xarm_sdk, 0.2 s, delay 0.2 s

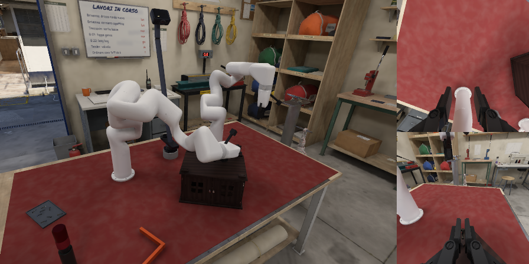R 431 164 229, -21 95 -25, 98 21 -3, 6. L 299 470 330, 0 0 -100, 50 -87 0, 40. Camera 1111 -556 762, -74 52 -42, 55 83 5
right.set_servo_cartesian([431.4, 164.3, 228.6, -173.9, -75.4, 96.1])
right.set_gripper_position(58)
left.set_servo_cartesian([299.0, 469.6, 330.0, -180.0, -0.3, 30.1])
left.set_gripper_position(378)

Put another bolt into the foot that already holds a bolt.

right.set_servo_cartesian([429.6, 167.2, 223.5, -176.0, -75.6, 98.0])
right.set_gripper_position(2)
left.set_servo_cartesian([298.9, 469.8, 329.9, -180.0, -0.3, 30.1])
